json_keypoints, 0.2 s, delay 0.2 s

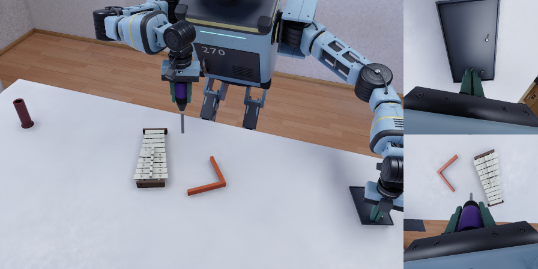R 494 -35 267, 5 1 -100, 26 -96 1, 37. L 546 613 15, 0 0 -100, 0 100 0, 2. Base. Camera 1372 341 965, -70 -25 -67, -33 94 0
{"right": {"points": [487.9, -35.5, 387.3, 486.2, -7.1, 267.3, 501.3, -62.1, 267.7]}, "left": {"points": [546.3, 612.9, 135.0, 546.3, 623.8, 15.0, 546.3, 601.9, 15.0]}, "base": [0.0, 0.0, 0.000]}

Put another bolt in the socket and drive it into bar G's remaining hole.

{"right": {"points": [487.9, -35.3, 388.4, 490.9, -24.1, 268.5, 496.6, -44.8, 268.6]}, "left": {"points": [546.5, 610.0, 151.8, 546.1, 619.8, 31.8, 546.1, 599.8, 31.8]}}
